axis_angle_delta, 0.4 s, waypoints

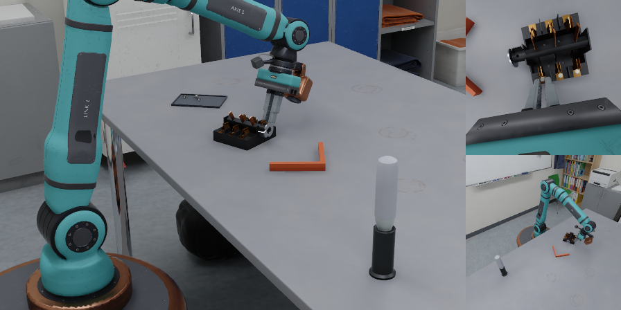R 527 -301 47, -37 8 -92, 19 98 1, 10. Base. Camera -1161 -1178 764, 79 47 -40, 49 -87 -3

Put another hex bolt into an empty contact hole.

position: 1.1 -0.2 0.8; gripper: 1.0
